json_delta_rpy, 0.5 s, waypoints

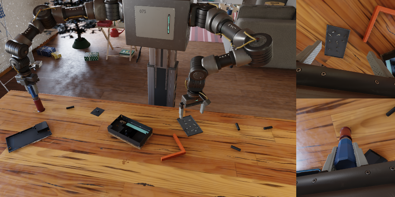R 441 -678 147, 0 0 -100, -14 99 0, 34. L 388 269 152, 0 1 -100, 58 -82 0, 110. Base. Camera 1221 291 892, -75 -23 -62, -28 96 -2

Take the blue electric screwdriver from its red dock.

{"right": {"position": {"x": -0.2, "y": -0.4, "z": 71.5}, "rotation": {"roll": 0.1, "pitch": 0.1, "yaw": -0.1}, "grip": 0.00}, "left": {"position": {"x": -17.5, "y": 0.1, "z": -12.0}, "rotation": {"roll": -0.3, "pitch": 0.1, "yaw": -25.5}, "grip": 0.63}}
